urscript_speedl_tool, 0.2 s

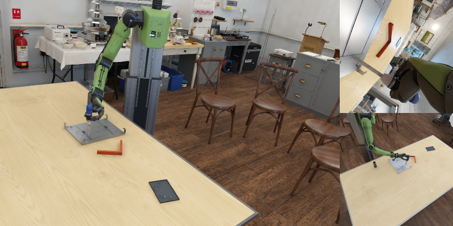R -335 749 1502, -44 14 -88, 90 10 -43, 25, tips 16 28 123, 23 69 125, 6 69 124, -11 43 56. Base. Camera 1657, 6 40 91, 99 -15 0

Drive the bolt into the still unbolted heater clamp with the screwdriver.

speedl(in_tool([0.001, -0.003, -0.010, -0.07, -0.12, 0.09]), a=5)
rq_move(226)
set_thumb([0.000, 0.000, 0.000])
set_index([0.000, 0.000, 0.000])
set_middle([0.000, 0.000, 0.000])
set_ring([0.000, 0.000, 0.000])
set_base([0.000, 0.000, 0.00])
